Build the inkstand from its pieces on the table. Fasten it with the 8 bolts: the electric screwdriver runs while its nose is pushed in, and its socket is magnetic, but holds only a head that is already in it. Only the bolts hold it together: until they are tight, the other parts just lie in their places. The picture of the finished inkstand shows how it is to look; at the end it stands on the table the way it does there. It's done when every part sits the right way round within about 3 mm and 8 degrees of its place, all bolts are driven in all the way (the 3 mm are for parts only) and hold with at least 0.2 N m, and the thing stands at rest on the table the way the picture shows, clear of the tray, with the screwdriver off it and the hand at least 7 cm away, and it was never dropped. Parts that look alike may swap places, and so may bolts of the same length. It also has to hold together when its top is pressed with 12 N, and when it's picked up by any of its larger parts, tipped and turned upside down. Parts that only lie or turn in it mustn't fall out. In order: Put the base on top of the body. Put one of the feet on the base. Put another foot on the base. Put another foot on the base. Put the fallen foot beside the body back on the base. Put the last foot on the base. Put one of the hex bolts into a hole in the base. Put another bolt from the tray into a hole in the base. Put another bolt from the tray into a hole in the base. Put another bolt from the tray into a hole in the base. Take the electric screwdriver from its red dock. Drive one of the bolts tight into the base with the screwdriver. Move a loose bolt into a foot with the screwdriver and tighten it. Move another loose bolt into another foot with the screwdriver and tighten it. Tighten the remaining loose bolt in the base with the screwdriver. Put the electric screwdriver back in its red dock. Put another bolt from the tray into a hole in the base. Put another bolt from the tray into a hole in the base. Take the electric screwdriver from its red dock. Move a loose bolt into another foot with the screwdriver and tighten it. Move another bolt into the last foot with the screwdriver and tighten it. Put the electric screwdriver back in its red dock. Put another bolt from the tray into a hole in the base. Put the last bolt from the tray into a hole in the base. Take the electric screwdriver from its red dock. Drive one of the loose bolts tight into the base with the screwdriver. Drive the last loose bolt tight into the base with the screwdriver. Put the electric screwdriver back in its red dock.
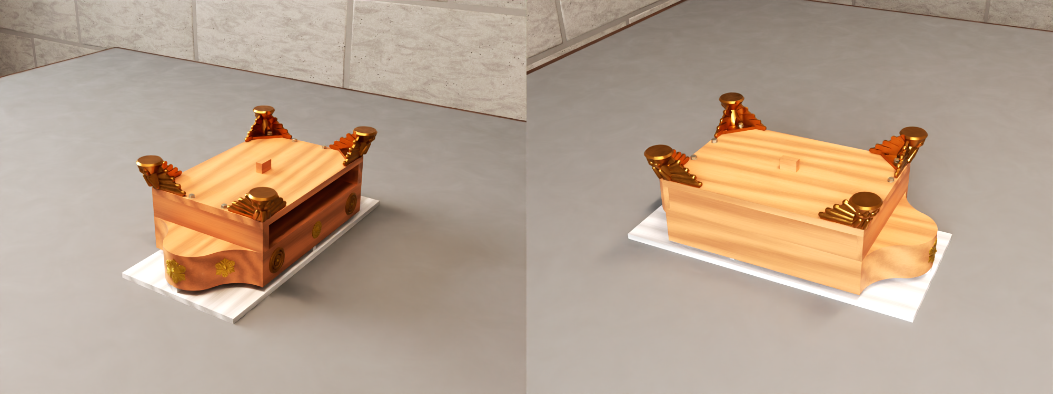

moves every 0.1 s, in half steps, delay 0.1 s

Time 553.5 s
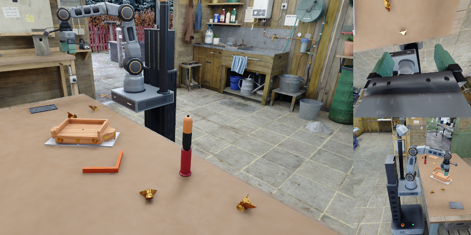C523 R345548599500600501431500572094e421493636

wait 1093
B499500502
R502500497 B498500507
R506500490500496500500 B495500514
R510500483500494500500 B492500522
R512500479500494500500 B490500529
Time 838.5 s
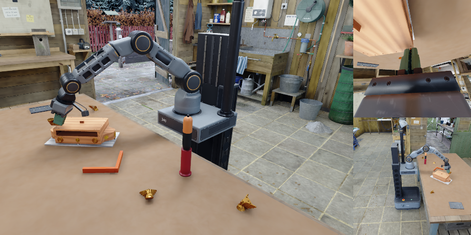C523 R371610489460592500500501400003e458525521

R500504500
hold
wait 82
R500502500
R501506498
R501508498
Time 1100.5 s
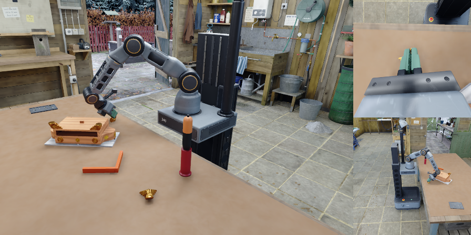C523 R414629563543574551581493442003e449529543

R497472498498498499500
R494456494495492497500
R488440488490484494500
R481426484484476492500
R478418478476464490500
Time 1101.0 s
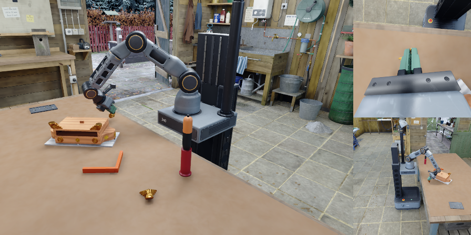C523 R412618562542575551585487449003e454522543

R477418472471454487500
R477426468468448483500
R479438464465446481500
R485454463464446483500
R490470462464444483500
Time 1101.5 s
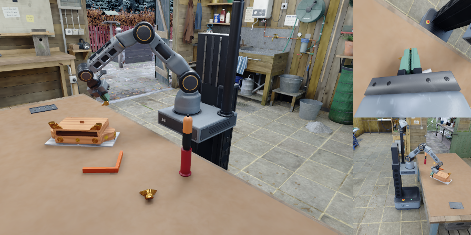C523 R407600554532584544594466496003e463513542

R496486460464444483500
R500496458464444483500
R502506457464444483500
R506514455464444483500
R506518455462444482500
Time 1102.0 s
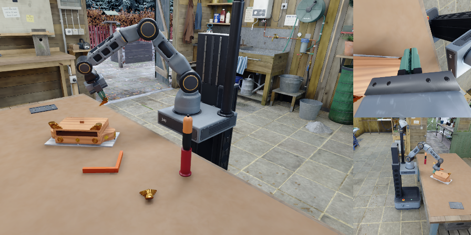C523 R406598543527591530576460552003e465511540

R506518455462444482500
R506516455464446483500
R507514453463446485500
R507510453463446485500
R505508456465448484500
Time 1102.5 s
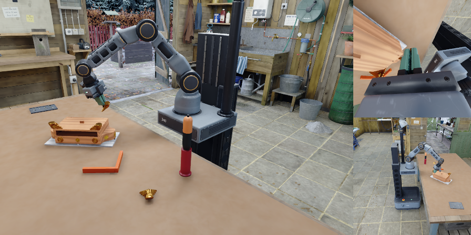C523 R408602531532594513534476591003e464513539

R504510463471454487500
R502514469476462490500
R502520480482474491500
R501526487490484494500
R501528494495492497500
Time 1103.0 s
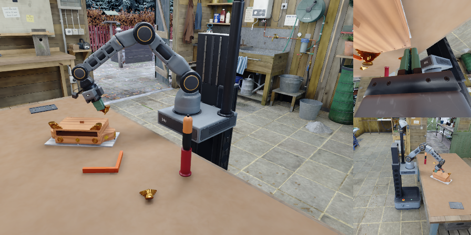C523 R409606523539592504500496600003e460517537

R501524498
R500518500
R500512500
hold
hold
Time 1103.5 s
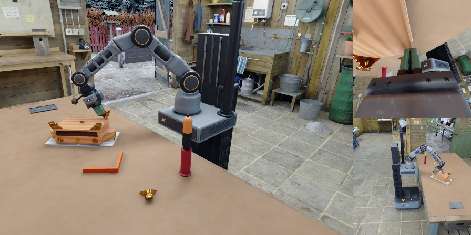C523 R409611522539592504497497600003e458519536

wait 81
R500502500
R500506500499502502500
R500508500
R500504500499502502500
hold
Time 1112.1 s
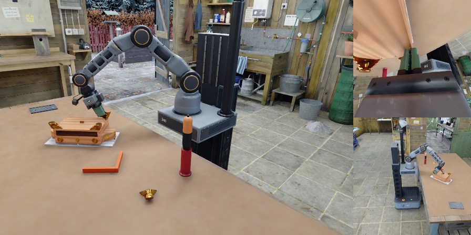C523 R409613522538592503498498600003e458519536

R501500498
R501502498
hold
hold
R501500503
hold
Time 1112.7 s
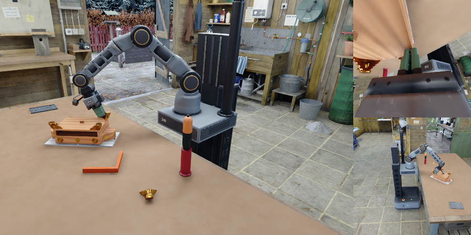C523 R409613522538592502499498600003e458519536

R498500503
hold
R497502501
R498502499
hold
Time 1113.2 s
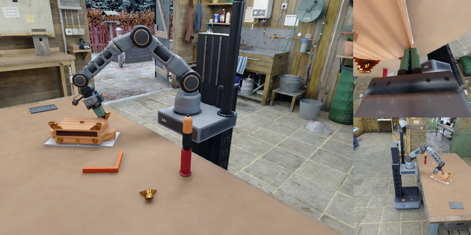C523 R409613522538592502499498600003e458519536

R499502497500500500500
R500502500
R502502501
hold
hold
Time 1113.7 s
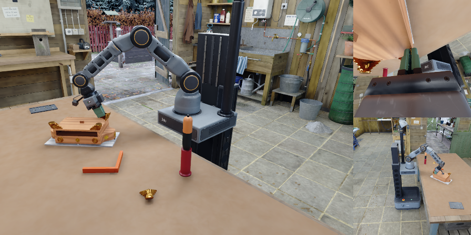C523 R409613522539592502499498600003e458519536

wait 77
R500502500500500500514
R500502500500500500509
hold
hold
hold
hold
hold
hold
hold
hold
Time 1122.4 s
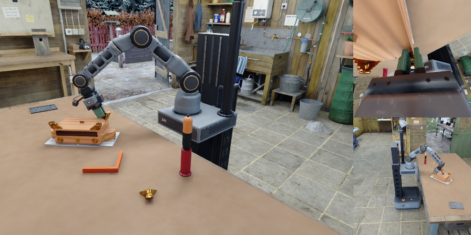C523 R409614522539592502499498600012e458519536

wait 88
R497496501
R496490500500500500505
R493482500
R491474499500500500503
R487468499
R487462499
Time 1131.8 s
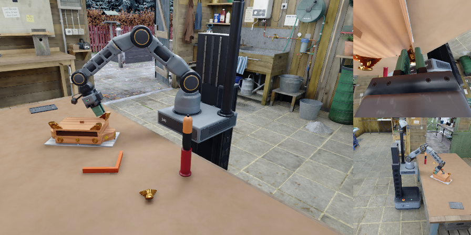C523 R407609522538592502499498600017e458518537

R486460501
R487458502
R491468499
R494478499
hold
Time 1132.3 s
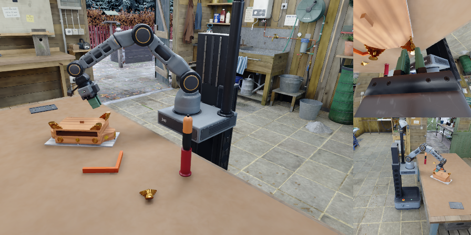C523 R404600522538592502499498600015e460517537

hold
R500500500
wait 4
R502500501
R504500505 B502500500
R508498510 B505500500
R511498513 B508500501
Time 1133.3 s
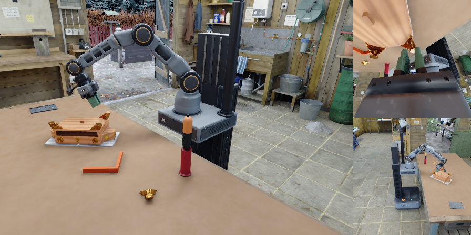C523 R404599522538592502499498600015e460516537

R513500513 B511500501
R515502514 B511500501
R511500509 B509500501
R508498507 B505500501
hold
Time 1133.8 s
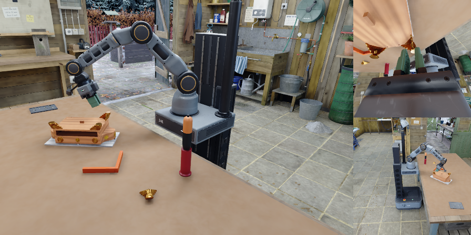C523 R404599522538592502499498600015e459514535

R501500503
R501500503
hold
hold
hold
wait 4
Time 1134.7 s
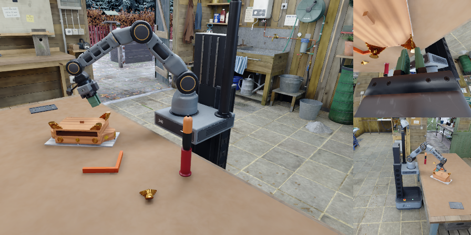C523 R404599522539592502498498600015e459514535

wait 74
R501500498500500500504
R506500490500502500500
R513498478502506501500
R521498461502512504500
R531498444503518507500
R543498428504522505500
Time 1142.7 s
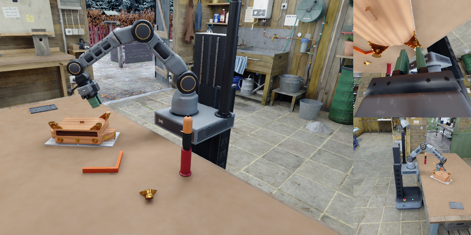C523 R407599516537593501505497600019e462511533

R552496414506526506503
R557496408505530508500
R559498405505530508500
R558500407505530508500
R557502406505530508504
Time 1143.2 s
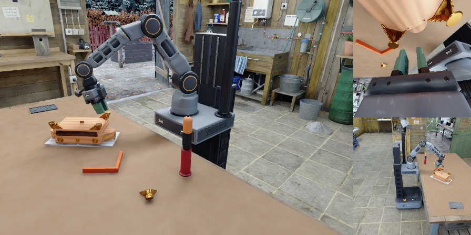C523 R421599494531595498529493596022e472506525

R557502406505530508500
R557504406505530508503
R558510407505530508500
R560514408505530508500
R558516407505530508500
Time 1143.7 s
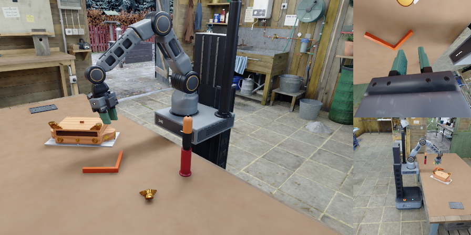C523 R437600470522597496554491584029e480505517

R556518407505528508504
R556520407503528507500
R555522409503530507500
R555524409505530508500
R555526409505528508504
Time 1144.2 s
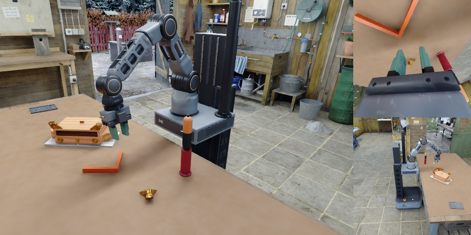C523 R452605446514599495575492566033e485509505

R556530407505528508500
R556532407504528505500
R555534409503528507500
R555536409505528508505
R554538411505528508500
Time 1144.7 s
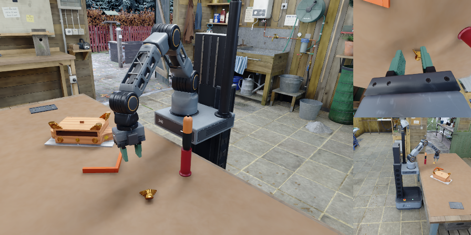C523 R466613422507600497589495545041e490520489

R552540414503528507500
R547540426503524507500
R540542438504520505500
R530542455502514504500
R520540470501510503505
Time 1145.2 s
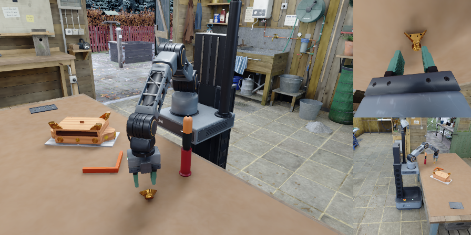C523 R479624403501600501597499525042e496537476

R509534485
R504528493
R501518498
R500510500500500500497
hold
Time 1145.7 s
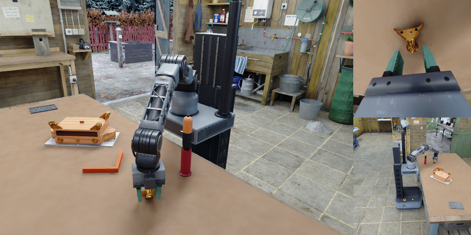C523 R481631400500600501598500522047e496542473

hold
R499500502
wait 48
R500500500500500500503
R500502500
R503506499500500500493
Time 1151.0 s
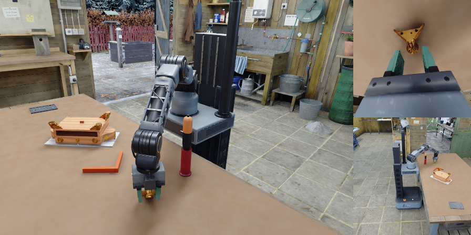C523 R480631400500600501598500522044e496542473

R503510499
R504516500500500500491
R503518499
R503516499500500500488
R500510500
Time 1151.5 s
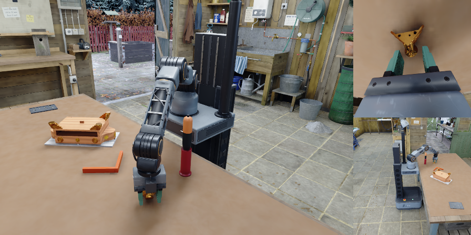C523 R481635400500600501598500522036e496545473

R500508500
hold
hold
hold
hold
hold
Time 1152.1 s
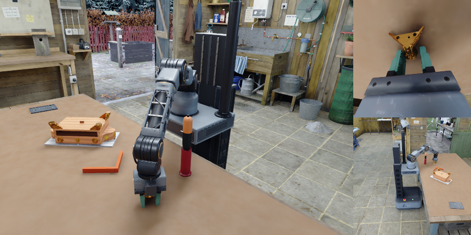C523 R481636400500600501598500522035e496545472

hold
hold
R499500502500500500497
R499500502500500500509
hold
R500500500500500500497
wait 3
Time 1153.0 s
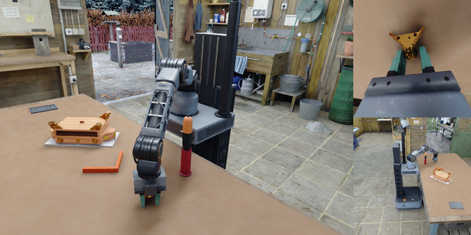C523 R481636400500600501598500522033e496545472

R500500500500500500497
hold
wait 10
R500496500
R500490500
R499480502
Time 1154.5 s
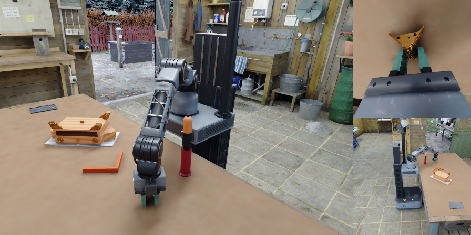C523 R481636400500600501598500522028e496545472

R500472504
R499468506
R499468506
R498474503
R499482502
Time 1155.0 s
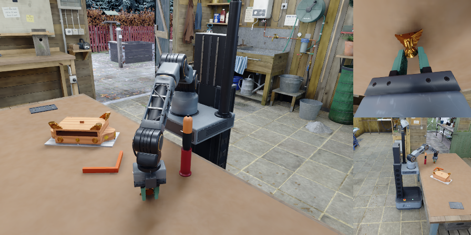C523 R481629401500600501598500522028e497539475

R500490500
hold
hold
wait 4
R499498502500500500490
R499498502500500500490
